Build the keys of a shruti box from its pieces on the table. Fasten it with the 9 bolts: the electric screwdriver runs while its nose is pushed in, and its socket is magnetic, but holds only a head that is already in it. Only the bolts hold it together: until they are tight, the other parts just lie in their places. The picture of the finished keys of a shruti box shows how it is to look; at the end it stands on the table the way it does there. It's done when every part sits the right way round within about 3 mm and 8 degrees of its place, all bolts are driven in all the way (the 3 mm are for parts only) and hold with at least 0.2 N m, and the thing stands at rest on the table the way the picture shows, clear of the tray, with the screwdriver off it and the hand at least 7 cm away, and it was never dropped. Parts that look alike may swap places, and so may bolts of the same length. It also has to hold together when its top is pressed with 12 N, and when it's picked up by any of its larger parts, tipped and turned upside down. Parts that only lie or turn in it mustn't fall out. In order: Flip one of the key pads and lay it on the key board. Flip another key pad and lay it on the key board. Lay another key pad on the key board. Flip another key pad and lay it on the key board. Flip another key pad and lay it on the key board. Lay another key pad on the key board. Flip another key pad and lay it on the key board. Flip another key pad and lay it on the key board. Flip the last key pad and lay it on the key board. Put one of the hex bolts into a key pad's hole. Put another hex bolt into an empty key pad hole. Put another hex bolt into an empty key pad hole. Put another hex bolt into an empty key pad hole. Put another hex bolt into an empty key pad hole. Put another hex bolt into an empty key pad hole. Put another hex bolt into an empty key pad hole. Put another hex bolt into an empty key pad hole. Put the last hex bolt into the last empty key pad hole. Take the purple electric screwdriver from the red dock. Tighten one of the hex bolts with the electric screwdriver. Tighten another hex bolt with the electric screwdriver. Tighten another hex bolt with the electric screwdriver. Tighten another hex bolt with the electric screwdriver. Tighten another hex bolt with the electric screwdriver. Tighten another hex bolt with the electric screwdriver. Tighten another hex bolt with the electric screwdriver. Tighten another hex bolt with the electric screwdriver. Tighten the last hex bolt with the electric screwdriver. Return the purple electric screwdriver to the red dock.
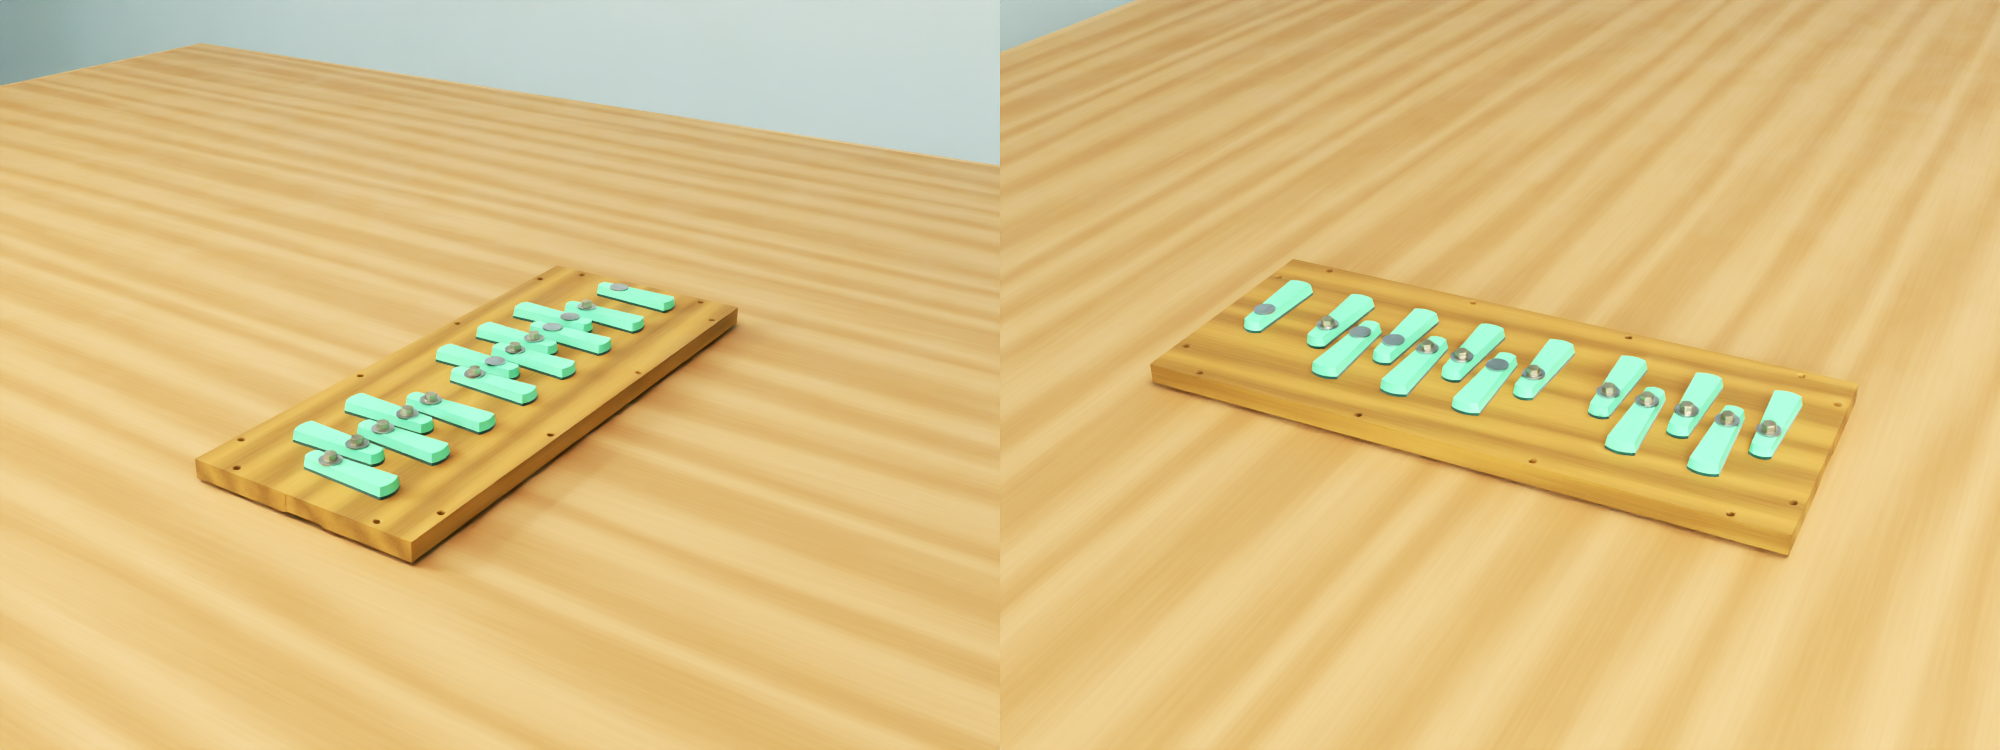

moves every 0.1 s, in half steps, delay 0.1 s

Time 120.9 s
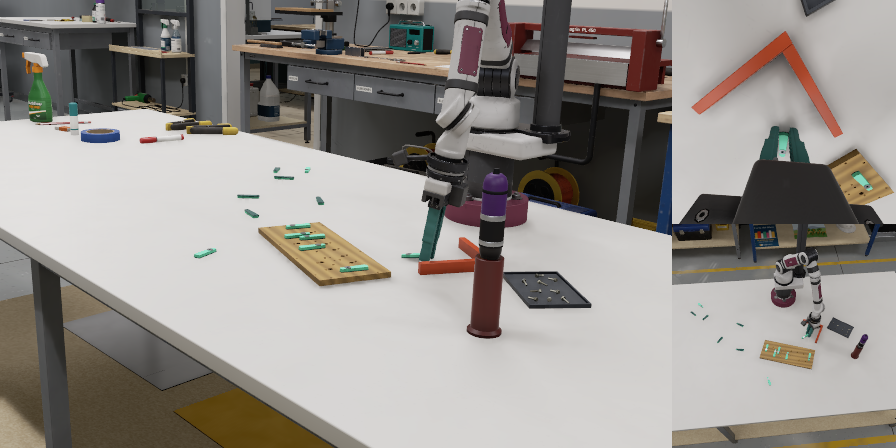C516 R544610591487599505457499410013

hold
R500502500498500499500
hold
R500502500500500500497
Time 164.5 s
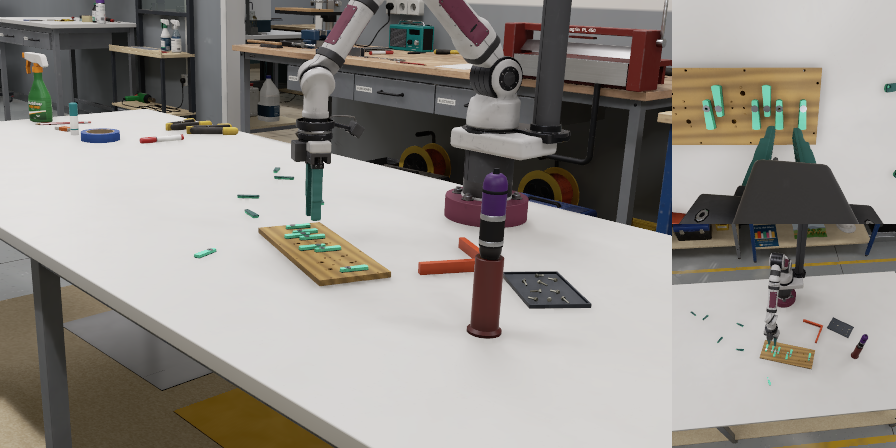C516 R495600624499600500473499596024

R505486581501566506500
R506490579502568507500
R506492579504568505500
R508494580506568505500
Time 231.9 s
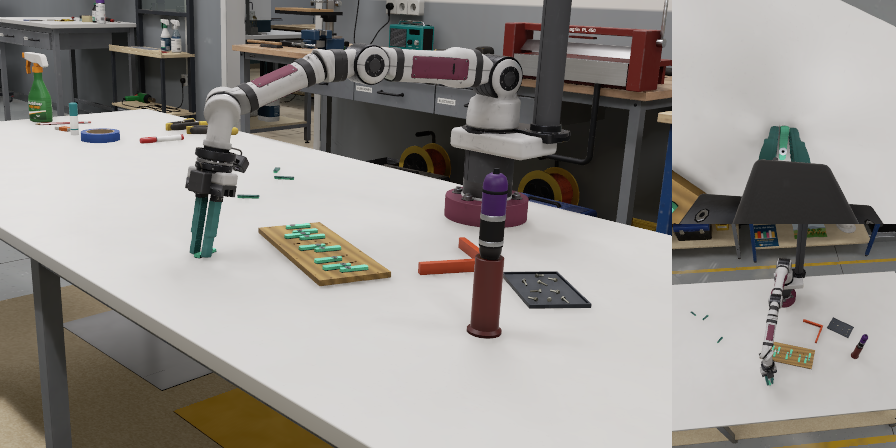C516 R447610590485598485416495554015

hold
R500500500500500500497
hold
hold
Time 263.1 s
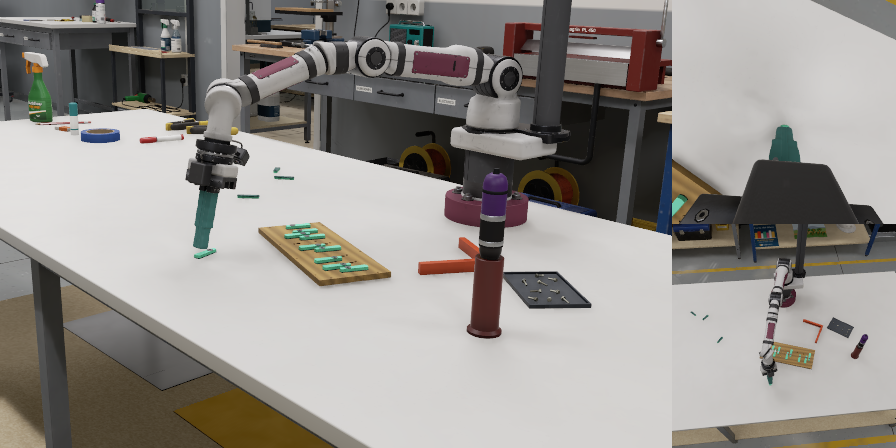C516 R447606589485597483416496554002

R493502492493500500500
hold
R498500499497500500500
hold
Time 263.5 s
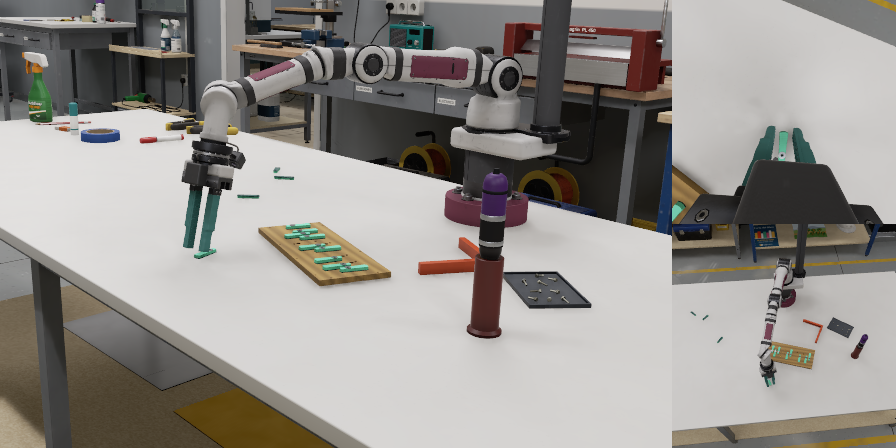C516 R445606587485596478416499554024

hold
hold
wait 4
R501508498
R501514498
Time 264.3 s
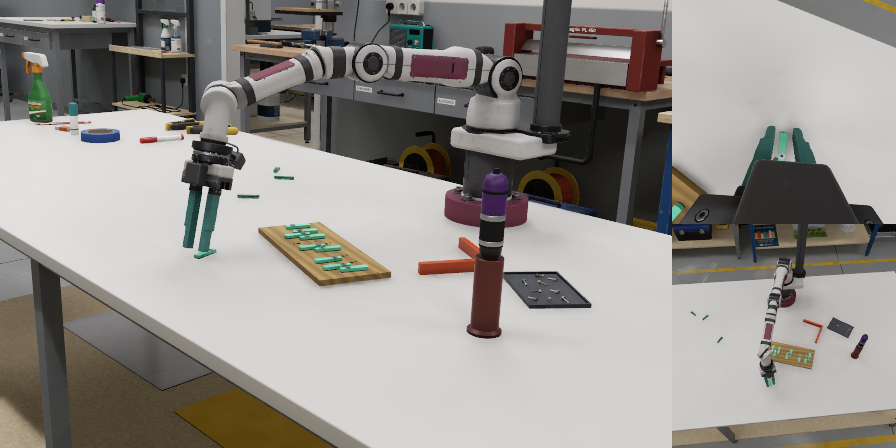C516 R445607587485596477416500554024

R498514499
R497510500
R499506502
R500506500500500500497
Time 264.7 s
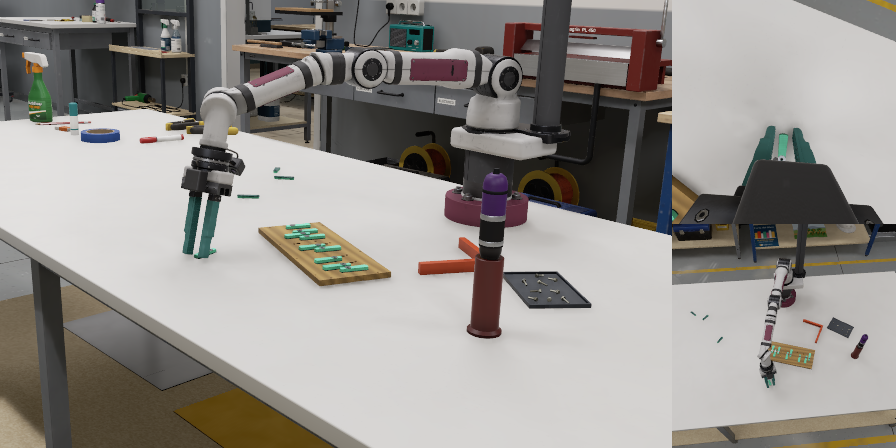C516 R445609587485596477416500554024

R500504500500500500508
hold
R500502500500500500497
hold
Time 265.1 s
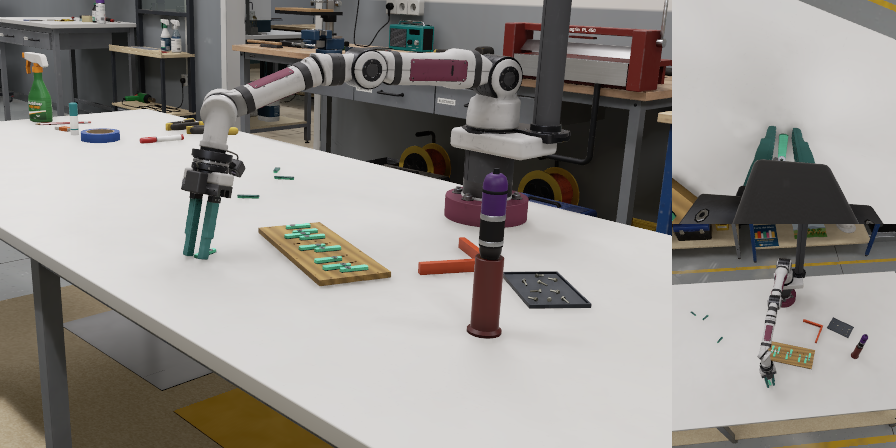C516 R445610587485596477416500554022

hold
R500502500500500500497
hold
R500502500500500500497
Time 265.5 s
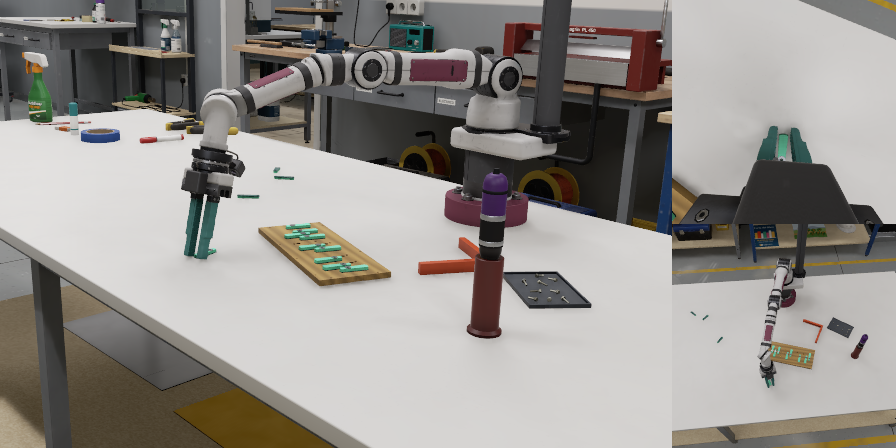C516 R445610587485596477416500554017

hold
R500502500500500500497
hold
hold
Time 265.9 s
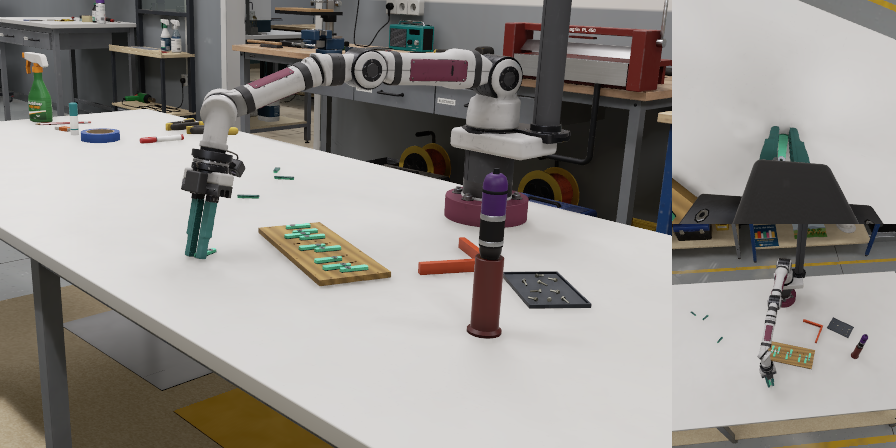C516 R445610587485596477416500554013

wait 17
R500500500500500500496
R500492500
R500480500
R503466502503502500500
R509454504504506498500
R538450513509516492500
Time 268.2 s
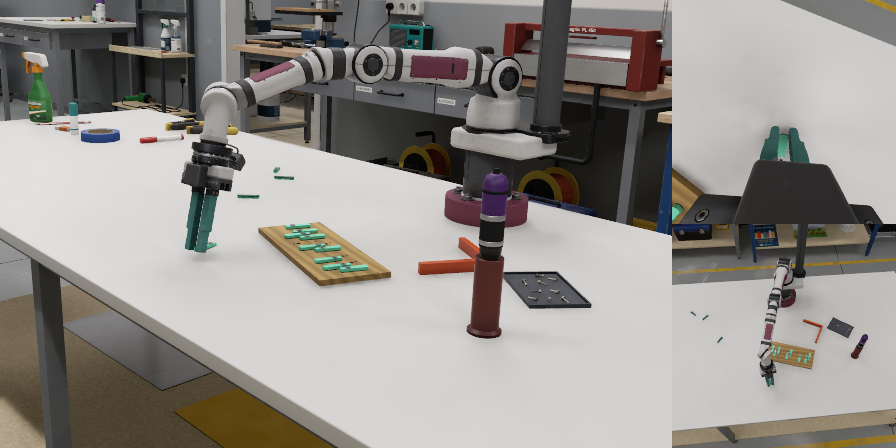C516 R445606587485596478416499554013

R566452522514528488500
R587468530514536488500
R598484536510540490500
R601494535504542495500
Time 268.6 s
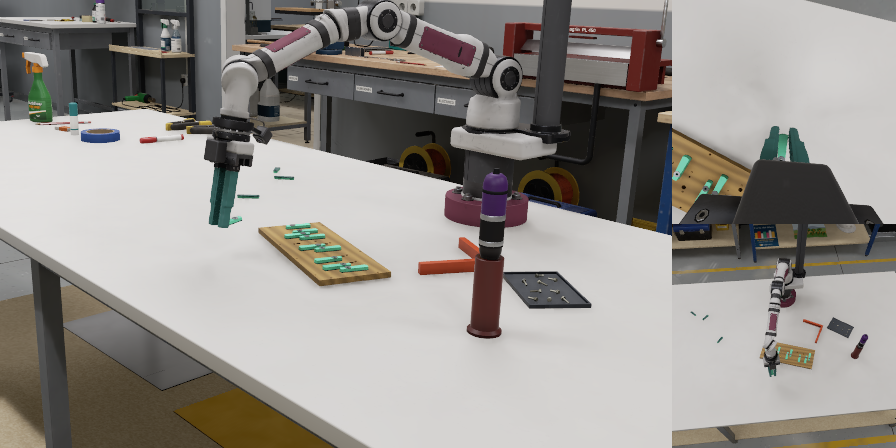C516 R457596592486598487428499569013

R602502534497542500500
R593514526494538508500
R576528522493532512500
R549536514496520509500
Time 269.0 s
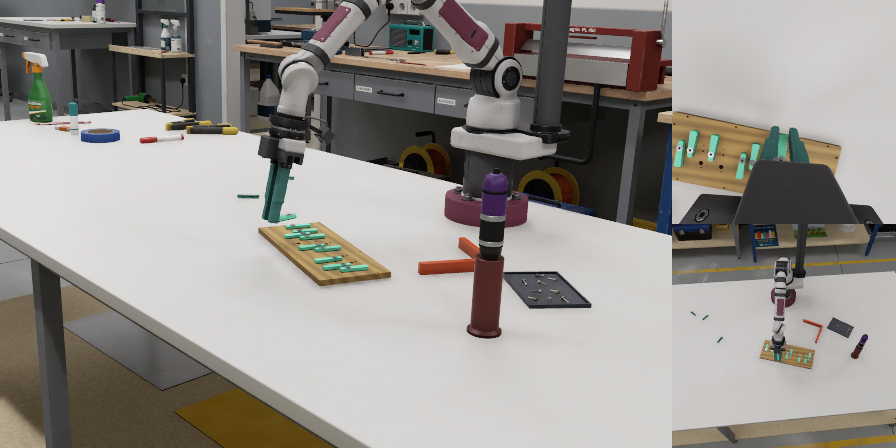C516 R478597599480598490452499588013

R526538505498510503500
R510524503
R503508500
hold
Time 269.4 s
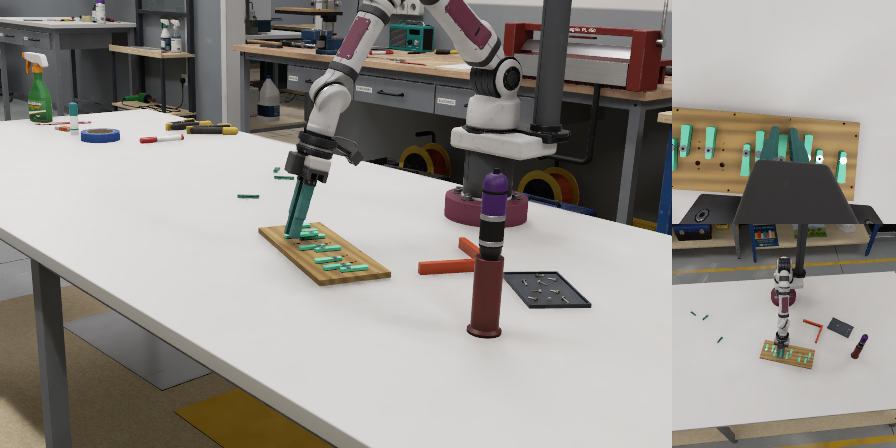C516 R485604601475596490461500592013

R500500500
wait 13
R500502500
R499510502
R496516502500498500500
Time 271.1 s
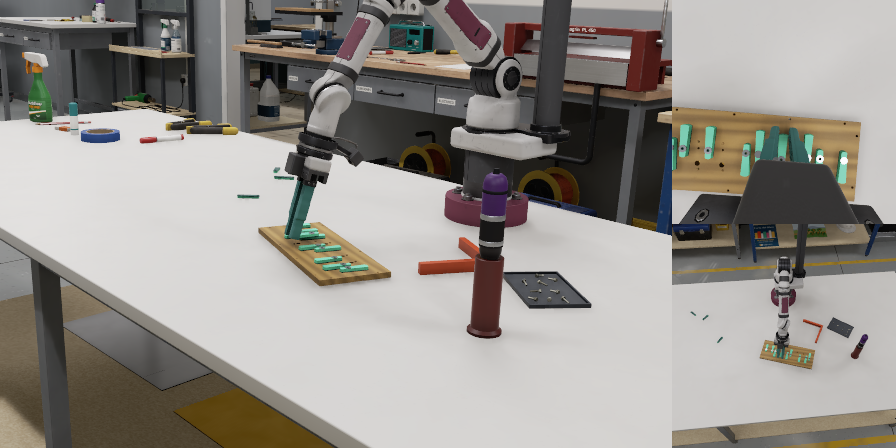C516 R486604601475596490461500592013

R496512502
hold
R500502500
R500504500
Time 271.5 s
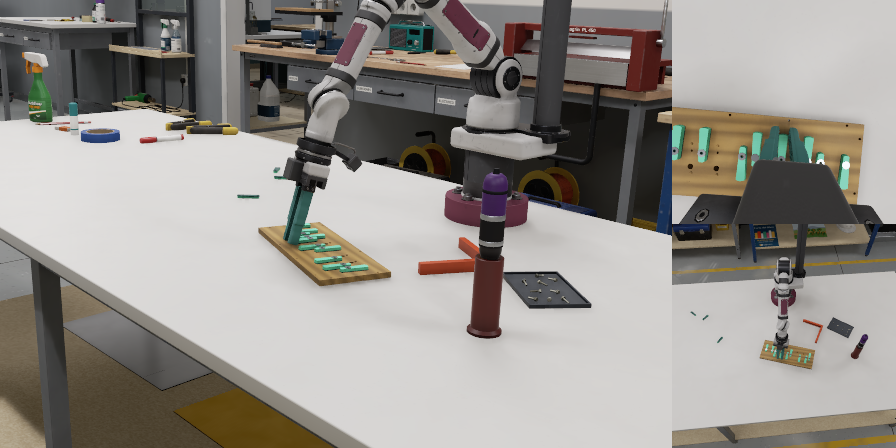C516 R485606601475596490460500592013

R502504501
R502504501500500500514
R500504500500500500511
hold
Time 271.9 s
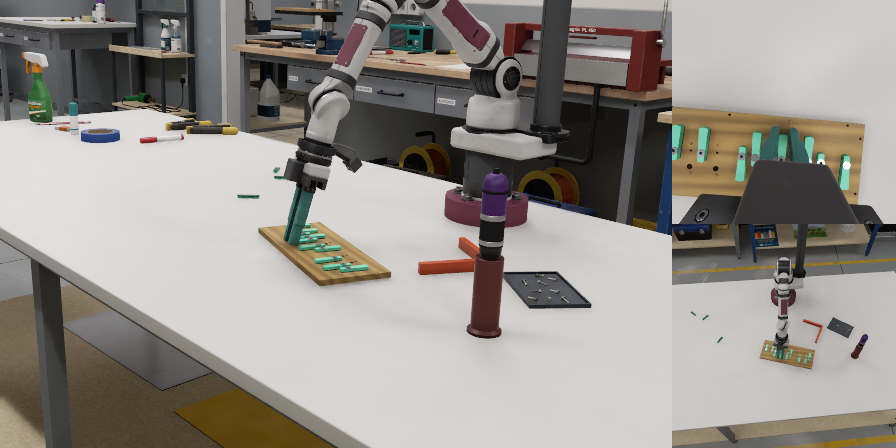C516 R485607601475596490460500592013

hold
hold
hold
hold
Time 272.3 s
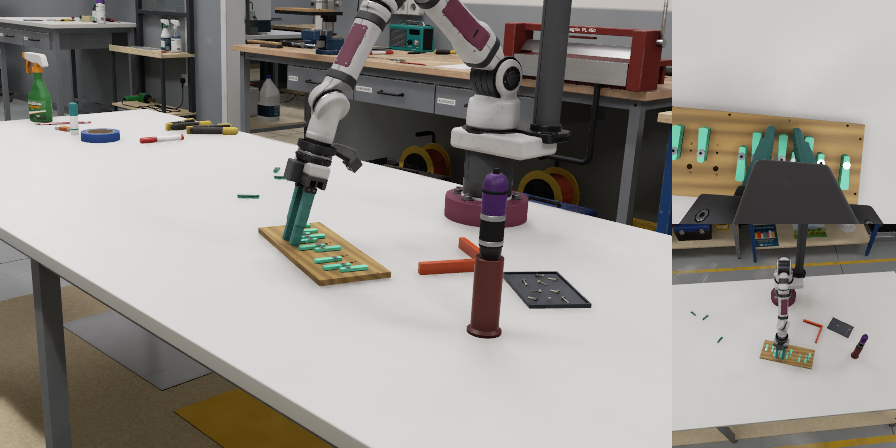C516 R485607601475596490460500592024

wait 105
R500500500
R500492500
R499480504
R498468513500502500500
R493462527501504498500
R488462553501506498500
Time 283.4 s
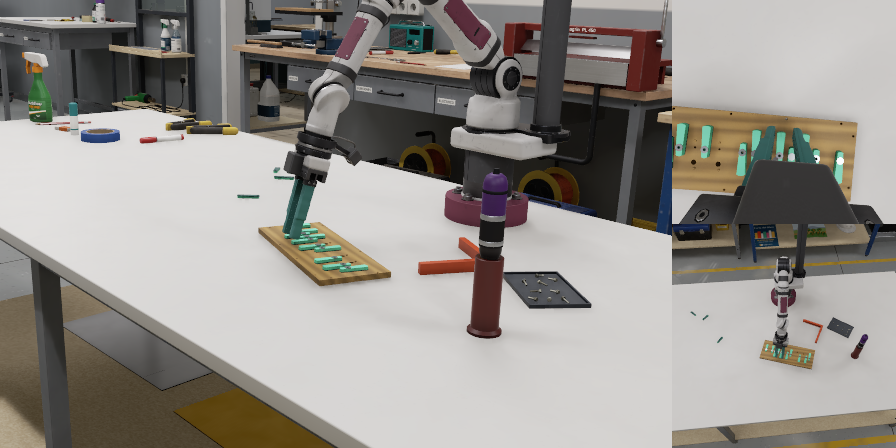C516 R485603603475596490461500592024

R484466575501508498500
R480474590502508497500
R477484598502510497500
R480490600502510497500
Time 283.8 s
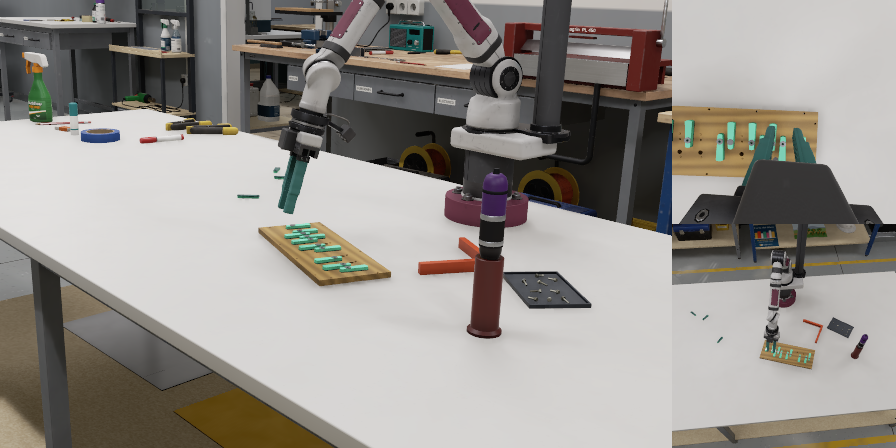C516 R481595618476597491466500594024

R480494600502510497500
R478496600502510497500
R476498599504512498500
R477500598504512498500
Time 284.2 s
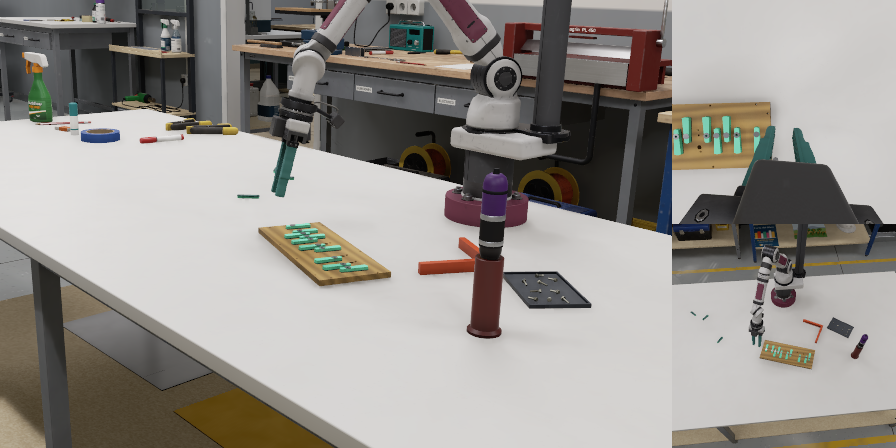C516 R476593639478597493473501596024

R478502596504510498500
R482508598502510497500
R482512598502510497500
R482514601504510498500
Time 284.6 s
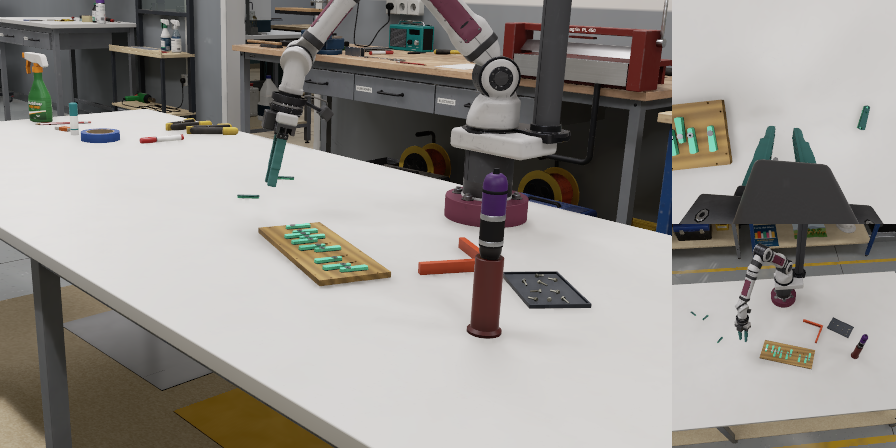C516 R472594658479598495479501598024

R481516603504510498500
R482518598502510497500
R485524591502510497500
R486536576504510498500
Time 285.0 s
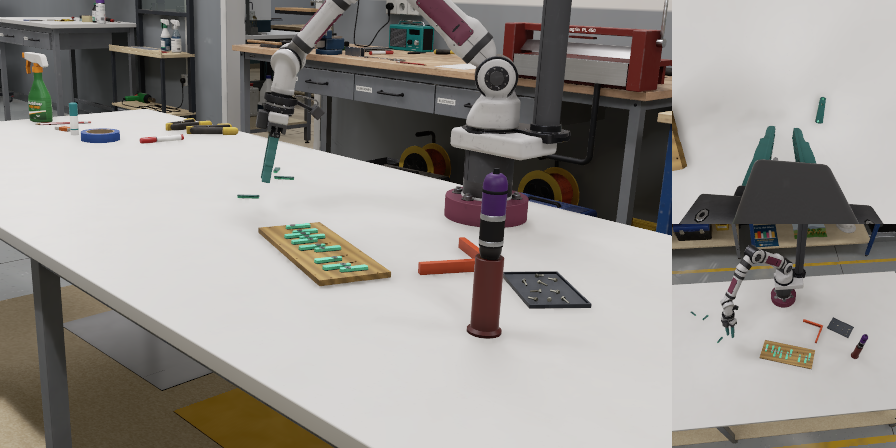C516 R467597679482598497486501599024

R488542556
R492540534503504500500
R495532516
R498518506
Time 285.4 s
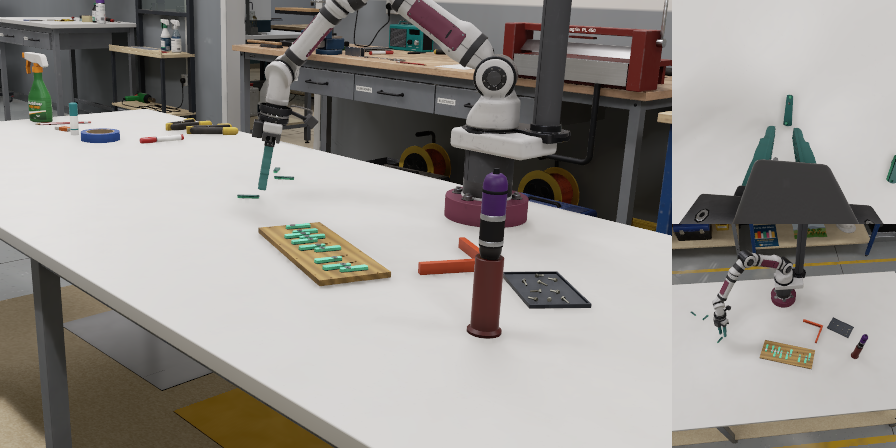C516 R464605694484599499492500600024

hold
hold
hold
hold
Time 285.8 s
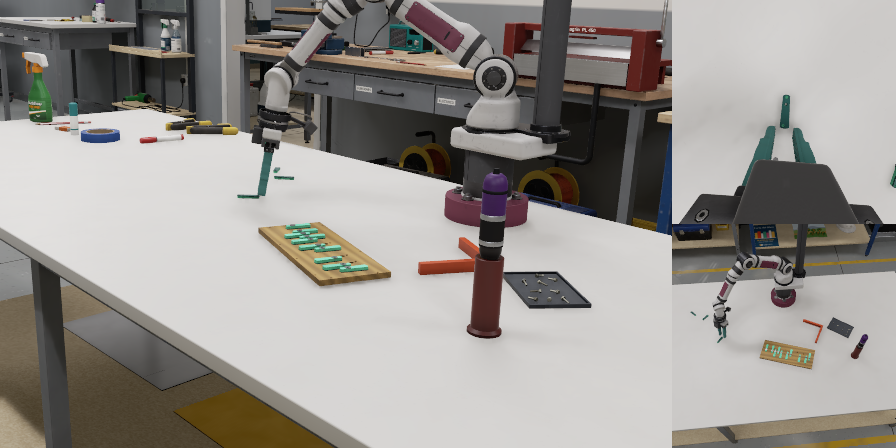C516 R464608695483599499493499600024

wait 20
R497502500
R494506501500498500500
R494508501
R497506500499498502500
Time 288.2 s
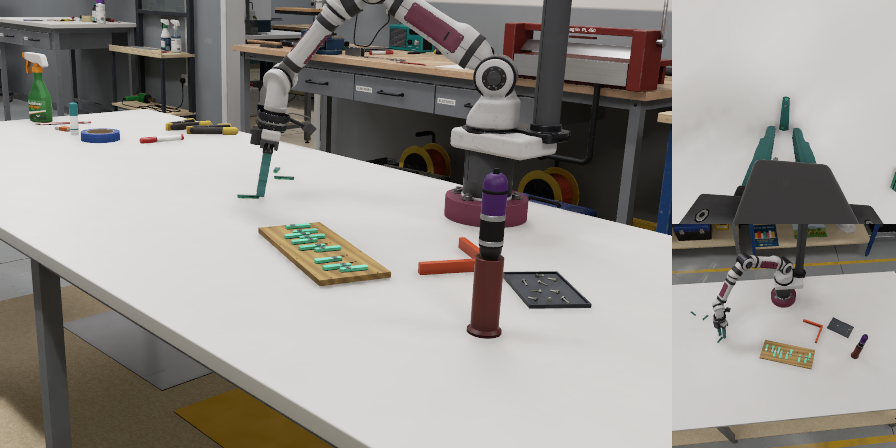C516 R463609695483599499492499600024

R499506502499498502497
R500504500500500500508
R498502499500500500497
hold
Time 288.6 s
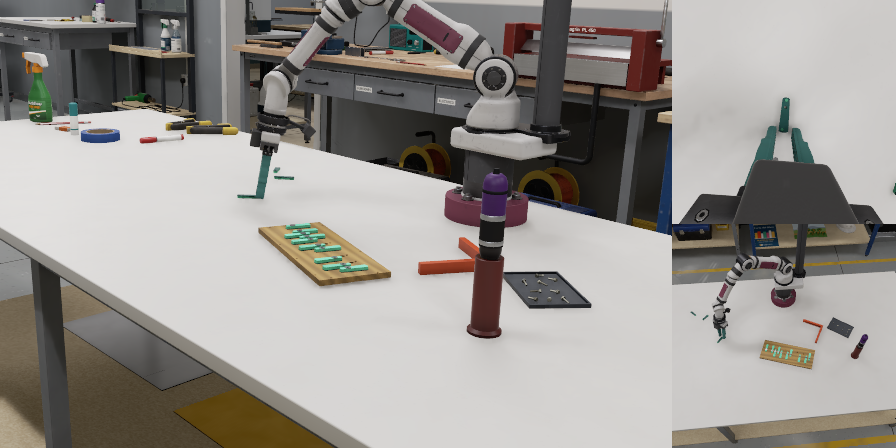C516 R463610695483599499491500600021

hold
hold
R500500500500500500497
hold
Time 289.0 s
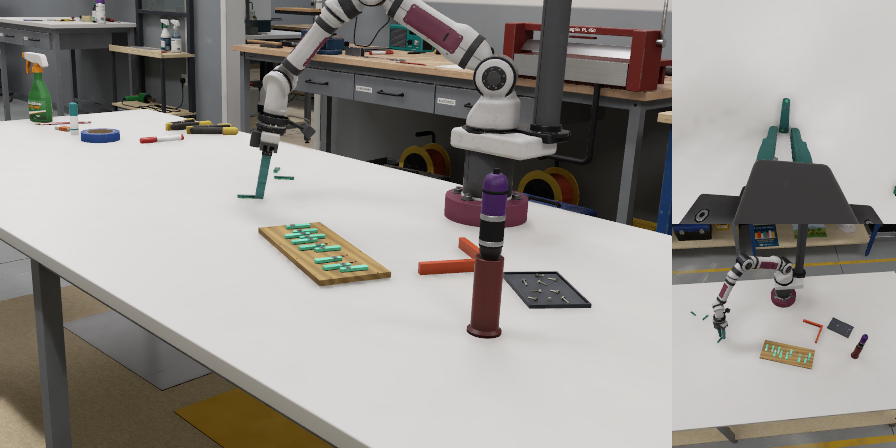C516 R463610695483599499491500600015

R500500500500500500497
hold
R500500500500500500497
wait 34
R500498500
R501482498501498498500
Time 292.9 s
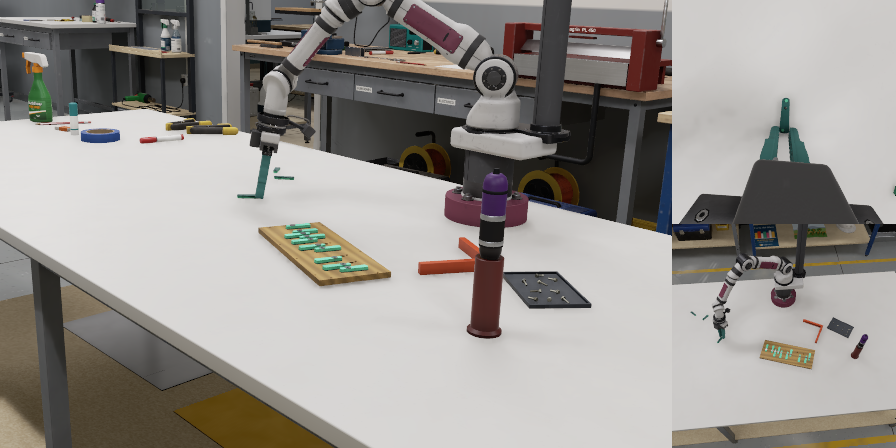C516 R463610695483599499491500600013

R501462496502494497500
R502450494503480490500
R502448497503468480500
R501462496505460476500
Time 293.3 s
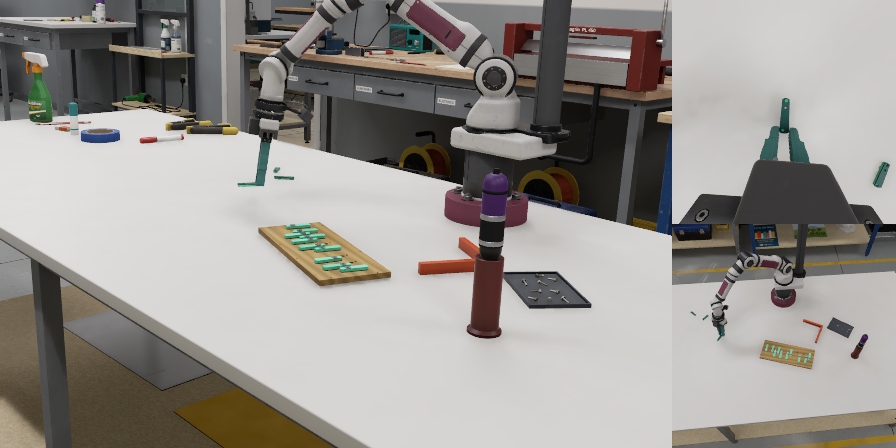C516 R463601694488599499480499598013

R500480493506456475500
R502490494509452474500
R502494494513452475500
R505496494516450479500
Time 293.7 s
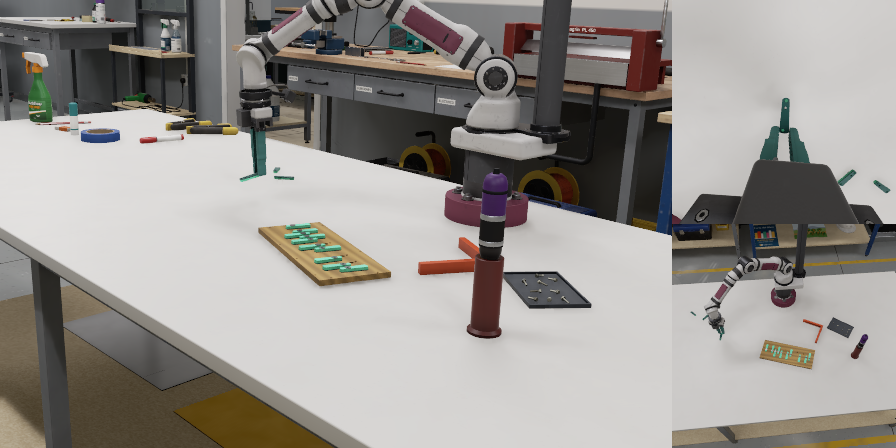C516 R464596693507600505448499586013

R505498494516450482500
R503496492518450483500
R503494492519450484500
R506496492521452486500
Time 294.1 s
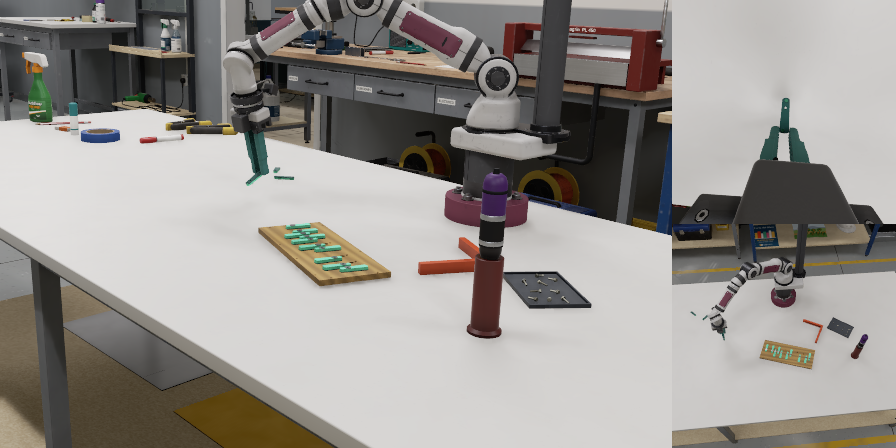C516 R464595692515596523420499560013

R505498494521454488500
R502496494523458490500
R505496494524460491500
R505496494526464492500
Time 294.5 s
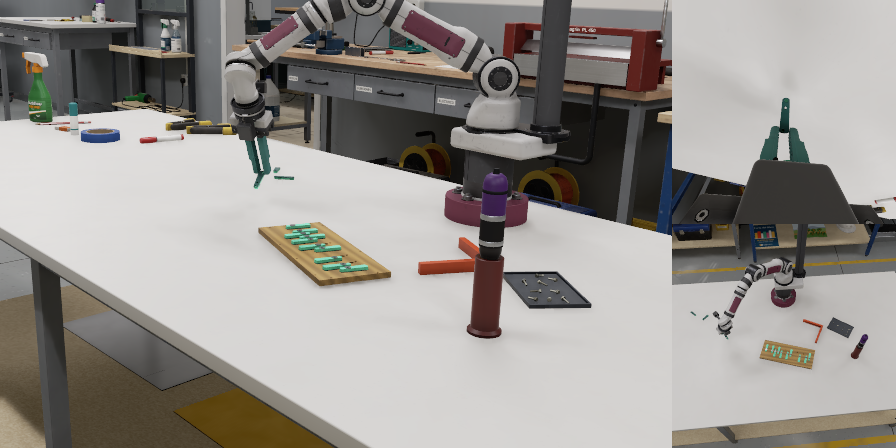C516 R465594691512589543404499529013

R504496495526468495500
R501498496528470496500
R501498496530472497500
R502498497531474498500
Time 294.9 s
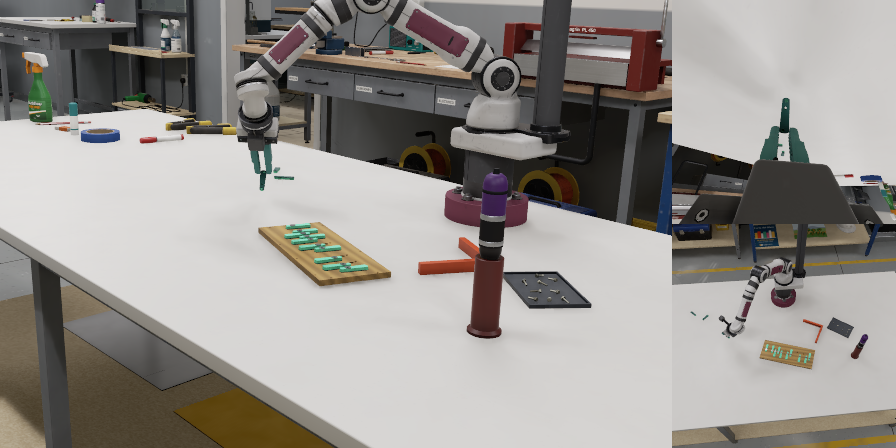C516 R466594690504579561400499507013

R502500497532476501500
R502500497530478503500
R504500495530480503500
R501500496532480504500
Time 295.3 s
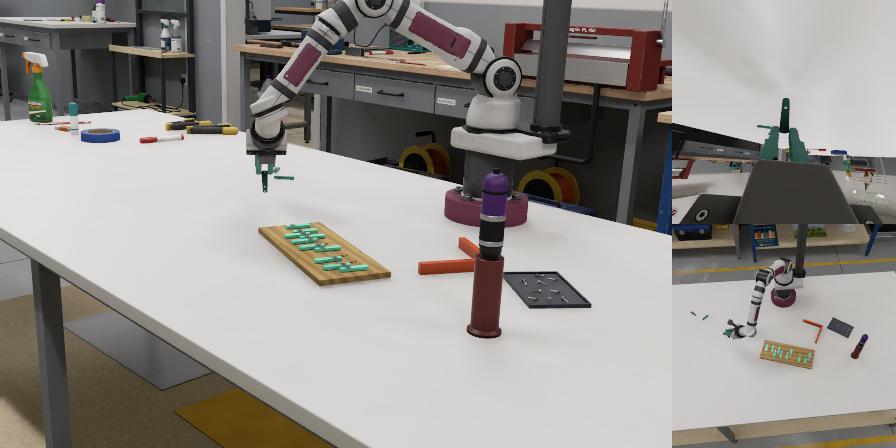C516 R466594689490563577401499488013

R501498498531480505500
R501498498531482505500
R502500497531482508500
R505502496530482510500
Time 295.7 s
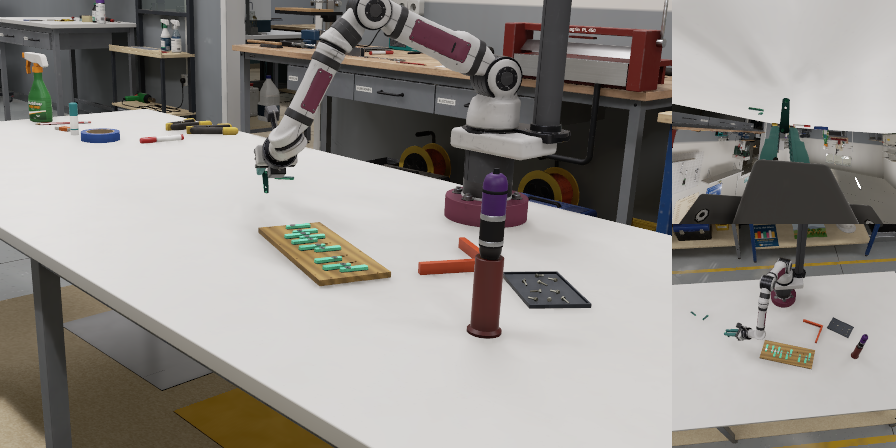C516 R466593688473540588404500471013

R508504493526484509500
R510512480520486507500
R514522468514490505500
R517522463
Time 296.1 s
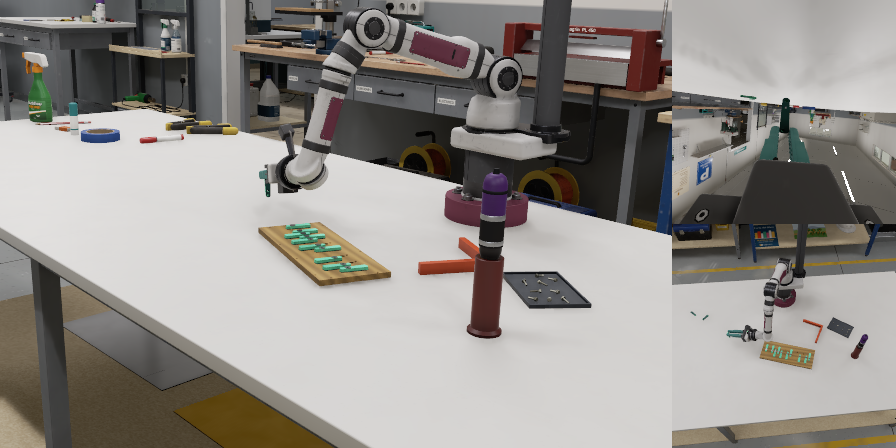C516 R468595685461522589408499460013

R517516460
R517512458494500495500
R517510460488500493500
R512510467479502492508
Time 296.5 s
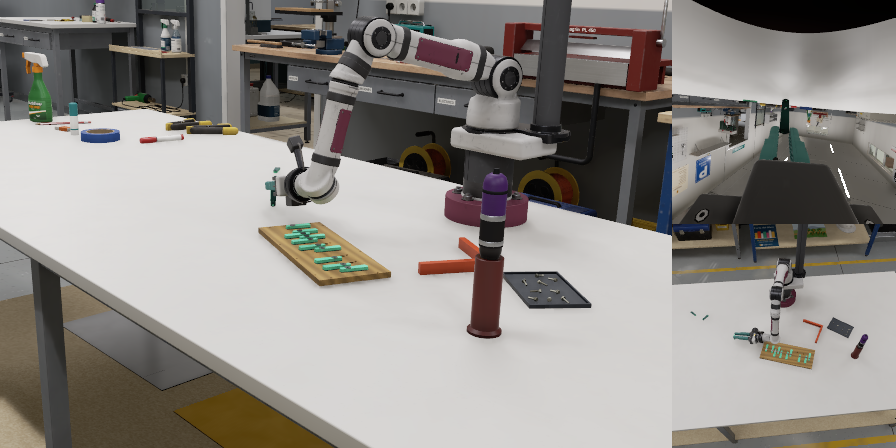C516 R472598676460524588409500459013

R509508472471502489500
R510508477468500486500
R509508482466500485500
R506508485466502485500
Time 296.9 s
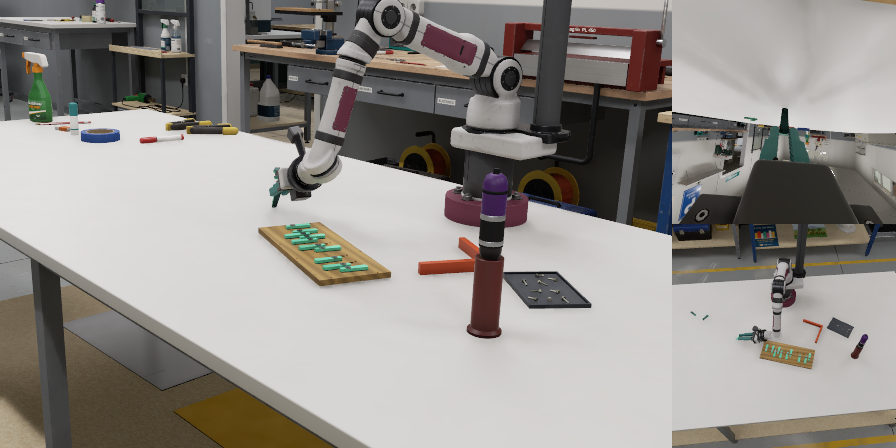C516 R475601670463545581409500459013

R505510486465502487500
R505510486465500487500
R505510486466500485500
R505510486466500485500
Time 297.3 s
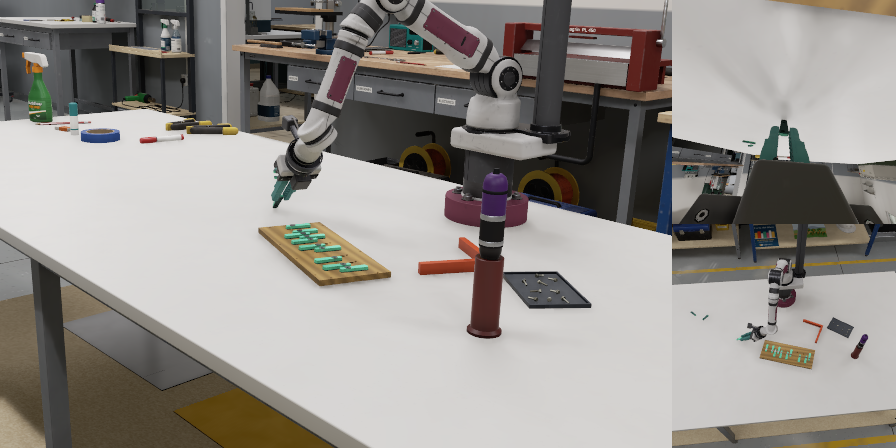C516 R476603667470568567409500459013

R507510488466500485500
R506510489465500487500
R504510488465500487500
R504512488466500485500
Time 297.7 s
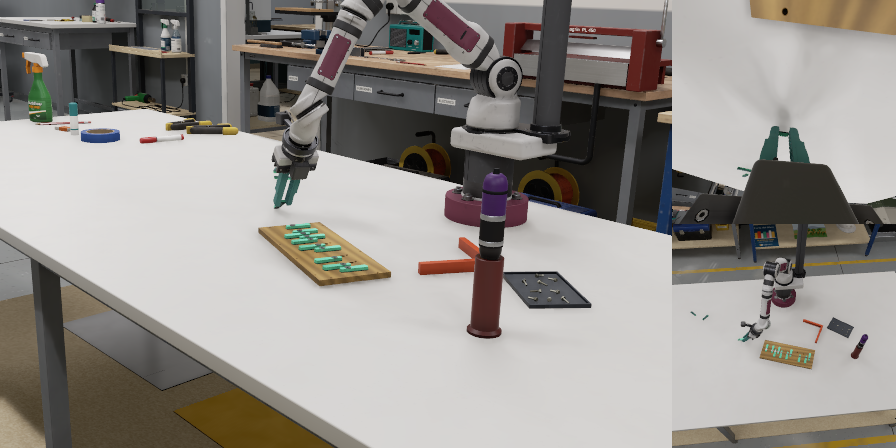C516 R478605664478585547409500459013

R506512489466500485500
R506512489468500486500
R503512490470500487500
R502512491473500490500
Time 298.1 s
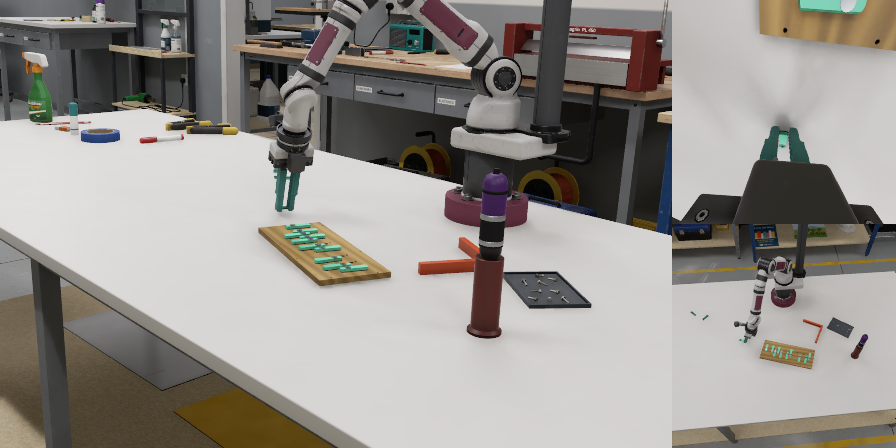C516 R479607662488595528409500459013

R503512492479500492500
R504510495483500492500
R502506497486500495514
R502504497492500497504
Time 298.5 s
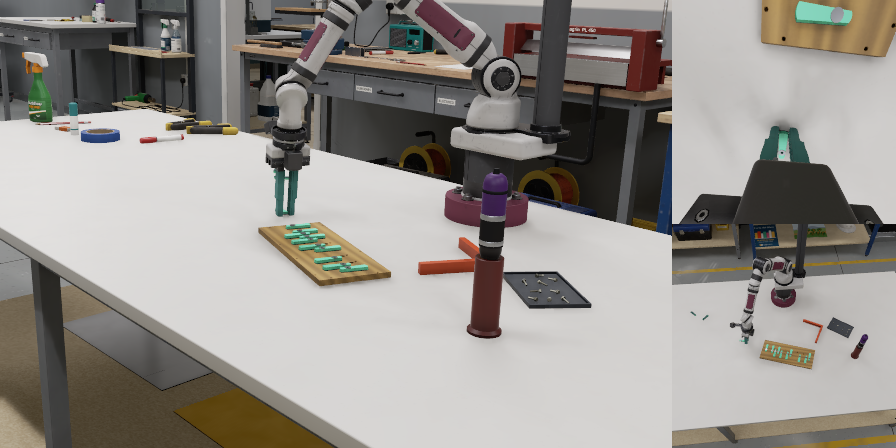C516 R479610660495599512409500459013

hold
hold
R500502500500500500497
hold
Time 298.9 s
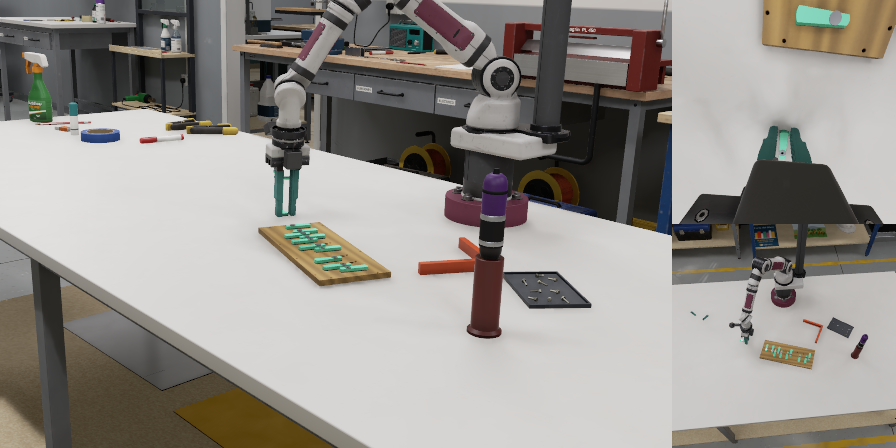C516 R479610660496600508409500459014

R500502500500500500497
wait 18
R500502500500500500496
R500496500
R502486501
R501472498500498500500
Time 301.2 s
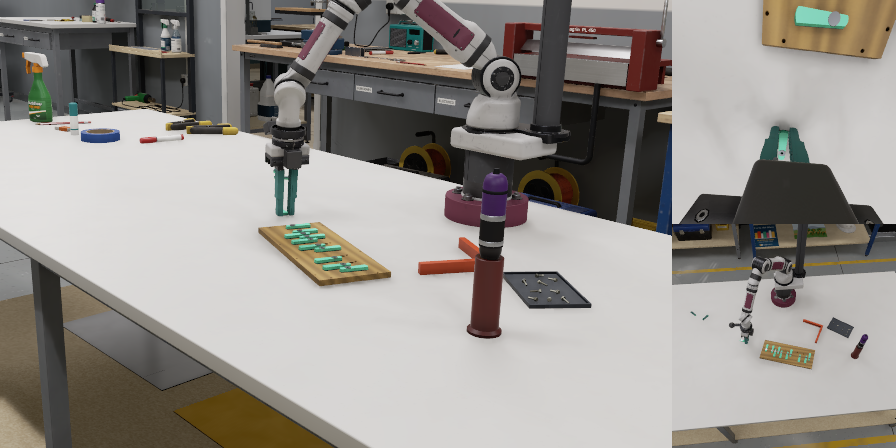C516 R479609660496600508409500459013

R503458492500494500500
R513452470501478498500
R525450444501458498500
R532462427500442500500
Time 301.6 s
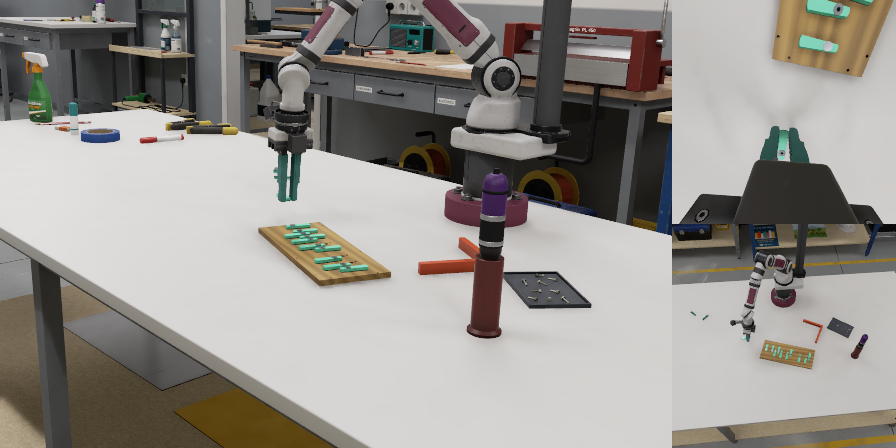C516 R481600655495600508414500448013

R534476418498434499500
R536486415500430497500
R537492413500428497500
R538496411498428499500
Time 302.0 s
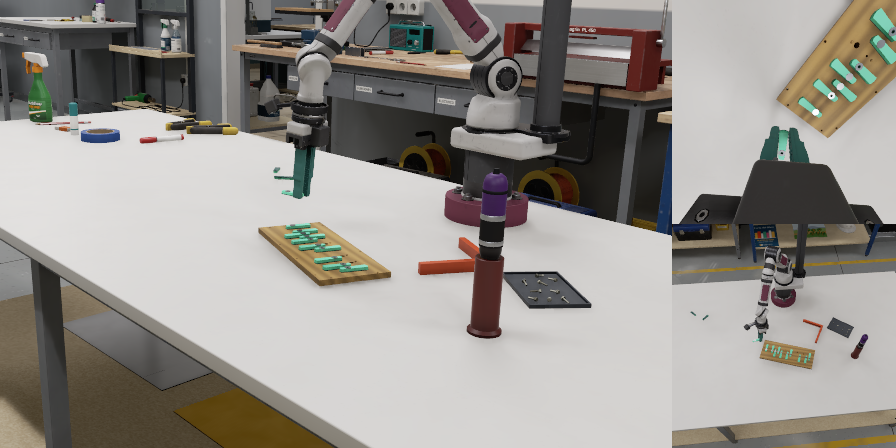C516 R489595638491599506450501413013

R537498410497428498500
R537504410497428498500
R537514410498428499500
R534526418498434499500
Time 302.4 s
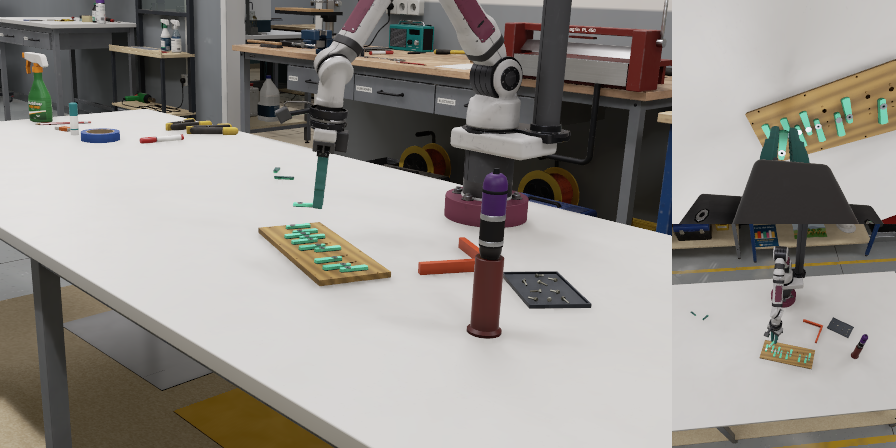C516 R497595618490600501502501400013

R527538427497442498500
R515542449496460499500
R507540473497480500500
R504524488
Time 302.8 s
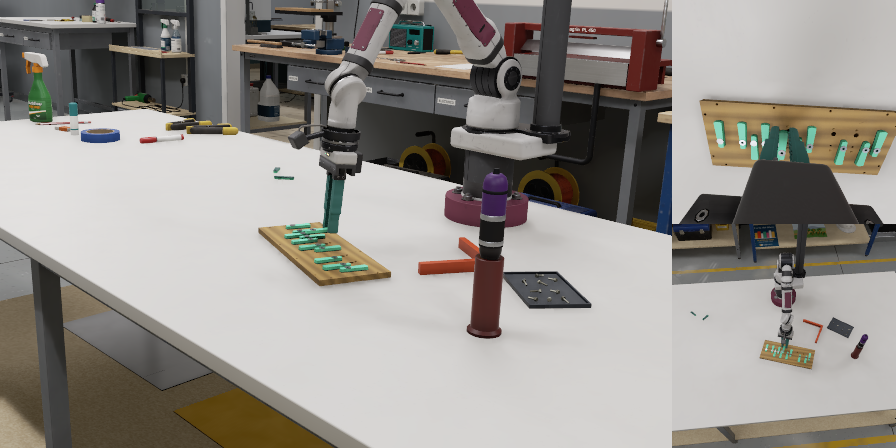C516 R502603605492600497538501407013

hold
R500502500
hold
hold
hold
